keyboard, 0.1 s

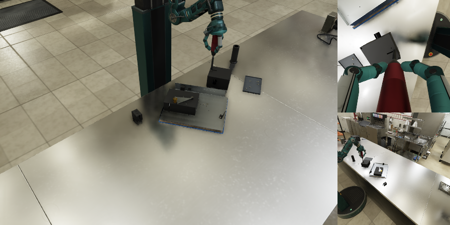R 238 722 1236, 1 100 -1, -30 1 96, 28, tips 0 -22 152, 21 12 151, -19 11 152. Base. Camera 932, 0 69 72, 100 0 0

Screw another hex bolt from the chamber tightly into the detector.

> a2 x15 middle 1 0 0
